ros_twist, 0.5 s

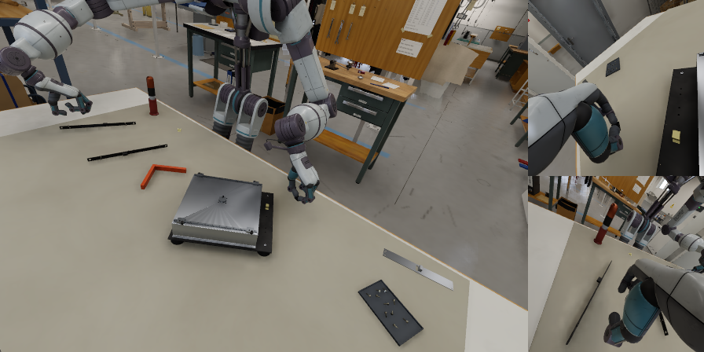R 588 -366 87, -3 2 -100, -88 47 3, 29, tips 24 24 133, 24 92 135, 8 54 93. L 273 598 65, -1 2 -100, -15 -99 -2, 0, tips 24 -46 133, 27 -70 135, 9 -56 78. Base. Camera 926 838 652, -68 -42 -60, -61 78 15

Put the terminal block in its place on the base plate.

right_twist: {linear: {x: 0.000, y: 0.000, z: 0.000}, angular: {x: 0.00, y: 0.00, z: 0.00}}
right_gripper: {position: 0.029}
right_thumb: {thumb_x: 0.000, thumb_y: 0.000, thumb_z: 0.000}
right_index: {index_x: 0.000, index_y: 0.000, index_z: 0.000}
right_middle: {middle_x: 0.000, middle_y: 0.000, middle_z: 0.000}
left_twist: {linear: {x: 0.131, y: -0.037, z: 0.032}, angular: {x: -0.05, y: 0.03, z: -0.69}}
left_gripper: {position: 0.000}
left_thumb: {thumb_x: 0.000, thumb_y: 0.000, thumb_z: 0.000}
left_index: {index_x: 0.000, index_y: 0.000, index_z: 0.000}
left_middle: {middle_x: 0.000, middle_y: 0.000, middle_z: 0.000}
cmd_vel: {linear: {x: 0.000, y: 0.000}, angular: {z: 0.000}}
